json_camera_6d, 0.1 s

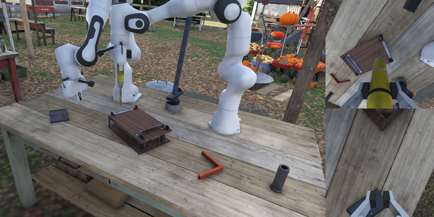R -453 -53 1205, 20 94 29, -7 31 -95, 11. L -208 -206 1097, -7 90 42, -25 -43 87, 34. Camera 648, 8 -90 -43
{"right": {"position": [-0.453, -0.053, 1.205], "rotation": [0.977, -0.165, -0.132, -0.075, 0.313, -0.947], "gripper": 0.011}, "left": {"position": [-0.208, -0.206, 1.097], "rotation": [-0.966, 0.049, -0.255, -0.251, -0.426, 0.869], "gripper": 0.034}}

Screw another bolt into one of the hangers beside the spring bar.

{"right": {"position": [-0.498, -0.053, 1.224], "rotation": [0.994, -0.108, 0.035, 0.071, 0.351, -0.934], "gripper": 0.010}, "left": {"position": [-0.223, -0.199, 1.117], "rotation": [-0.966, 0.048, -0.255, -0.250, -0.428, 0.869], "gripper": 0.000}}
